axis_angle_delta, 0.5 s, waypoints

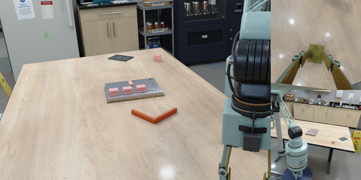R 923 55 28, -1 0 -100, -10 99 0, 69. Base. Camera 1527 86 550, -83 -42 -38, -43 90 -6

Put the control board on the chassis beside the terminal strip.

position: 0.0 0.0 1.6; rotation: -0.77 0.63 0.09 0.1; gripper: 5.9
